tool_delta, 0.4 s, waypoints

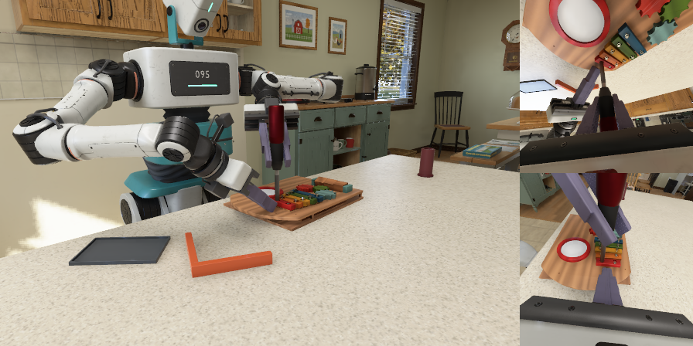R 15 243 678, 59 64 49, 64 -1 -77, 0. L 36 148 696, 7 58 -81, 100 0 9, 29. Base. Camera 283, 0 25 97, 100 2 0

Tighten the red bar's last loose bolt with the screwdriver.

R497500502500499500504 L504501504500500500471 B500500500
